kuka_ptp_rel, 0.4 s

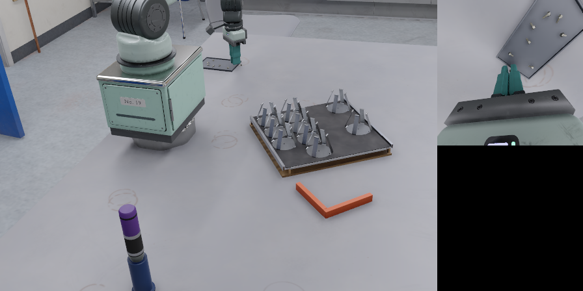R joints -74 64 15 86 -26 33 58, 54 509 32, 0 0 -100, -71 71 0, 6. Camera 714 -1230 812, -34 78 -52, 93 36 -7

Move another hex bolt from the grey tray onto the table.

PTP_REL {A1 -3.30, A2 -0.76, A3 -6.83, A4 0.21, A5 11.25, A6 -1.69, A7 22.28}
GRIP(0.0)
